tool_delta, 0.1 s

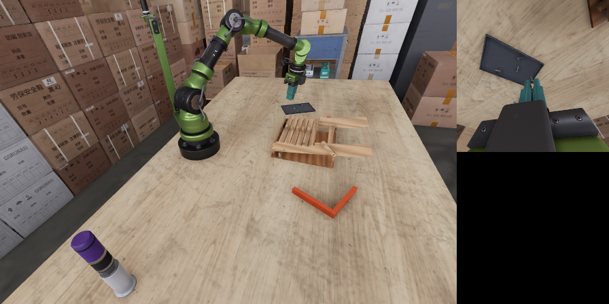R 260 421 970, -11 99 13, -73 1 -68, 6. Camera 504, -6 60 80, 100 10 0

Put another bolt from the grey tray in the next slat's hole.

R514532471504484518494
